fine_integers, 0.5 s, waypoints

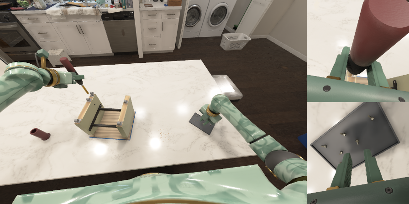R 408 -361 48, 3 2 -100, -92 -38 -3, 22. L 584 319 325, 76 -21 -62, -27 -96 1, 29. Base. Camera 118 -8 680, 60 -6 -79, -11 -99 0
40810,-36096,4752,-25868,17316,-177,2209,58446,31862,32518,26971,-3652,13054,2939,0,0,0

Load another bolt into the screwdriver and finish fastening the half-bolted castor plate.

40787,-36462,3737,-25822,17791,-121,2209,58350,31768,32350,26979,-3661,13066,20,0,-64,-1
